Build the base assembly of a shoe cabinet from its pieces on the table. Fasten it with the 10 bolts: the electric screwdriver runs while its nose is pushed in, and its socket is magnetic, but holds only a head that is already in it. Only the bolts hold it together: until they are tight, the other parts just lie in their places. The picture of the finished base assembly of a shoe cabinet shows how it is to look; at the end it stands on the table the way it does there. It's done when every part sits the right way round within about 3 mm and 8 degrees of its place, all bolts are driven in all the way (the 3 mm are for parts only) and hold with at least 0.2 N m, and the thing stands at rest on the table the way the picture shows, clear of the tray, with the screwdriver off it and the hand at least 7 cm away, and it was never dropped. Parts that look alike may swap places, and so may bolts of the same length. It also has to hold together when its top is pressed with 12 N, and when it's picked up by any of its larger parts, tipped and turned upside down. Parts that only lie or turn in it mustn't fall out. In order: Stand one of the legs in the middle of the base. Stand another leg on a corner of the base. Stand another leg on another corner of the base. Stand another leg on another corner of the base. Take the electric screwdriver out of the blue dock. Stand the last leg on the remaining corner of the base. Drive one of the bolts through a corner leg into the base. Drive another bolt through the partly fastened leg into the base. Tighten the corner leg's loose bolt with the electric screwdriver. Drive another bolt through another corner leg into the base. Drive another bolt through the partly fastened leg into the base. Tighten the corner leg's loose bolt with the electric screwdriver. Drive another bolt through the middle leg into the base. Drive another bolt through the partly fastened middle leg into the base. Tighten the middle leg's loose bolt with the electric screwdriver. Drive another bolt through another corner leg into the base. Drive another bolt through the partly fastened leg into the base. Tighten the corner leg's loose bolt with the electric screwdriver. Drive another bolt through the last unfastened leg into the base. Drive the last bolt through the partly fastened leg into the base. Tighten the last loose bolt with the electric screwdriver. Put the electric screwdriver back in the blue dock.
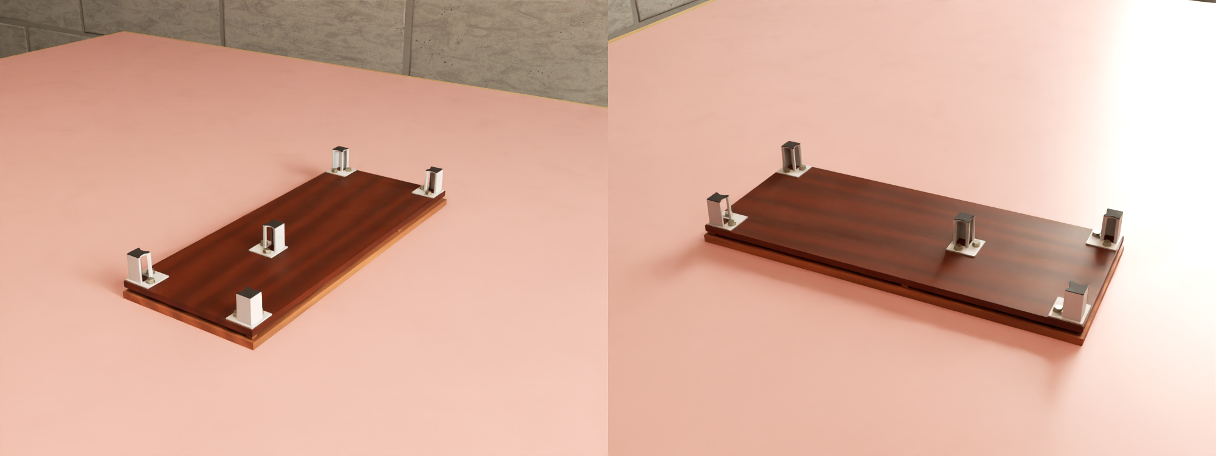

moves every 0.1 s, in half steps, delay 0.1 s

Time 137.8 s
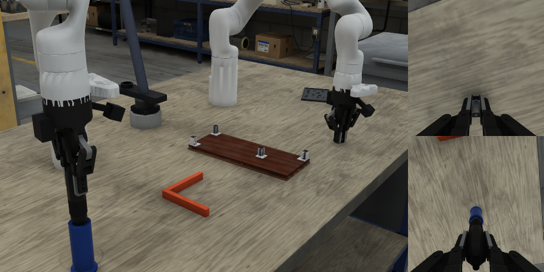C522 R451601437503600502562500422028e426478501 L602639583498600500418498443012e572496622

L500492500
hold
hold
hold
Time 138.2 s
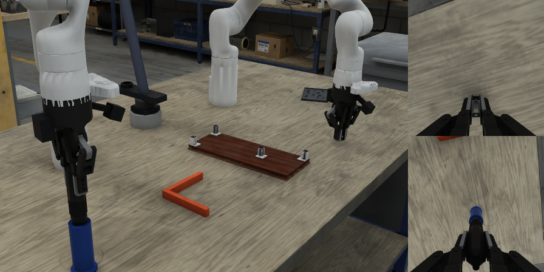C522 R451601437503600502562500422028e426478501 L602638583498600500418498443012e572496622

Le507500505
hold
hold
hold
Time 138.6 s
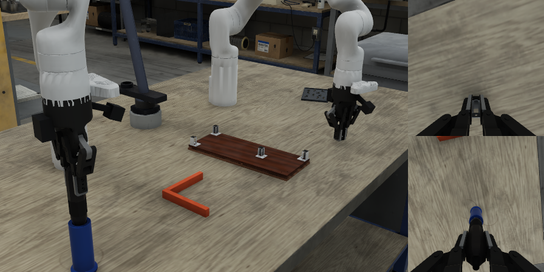C522 R451601437503600502562500422028e426478501 L602638583498600500418498443011e573496623

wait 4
L500498500
L500494497500498500500
L501486494500492500500
L497480487500480500500
L496480480500470500500
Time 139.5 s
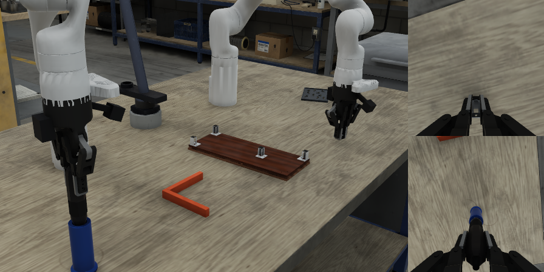C522 R451601437503600502562500422028e426478501 L602635582497600499422498437011e571495623

L494482474500460500500
L495486471500452500500
L492488465500448500500
L492490465500448500500
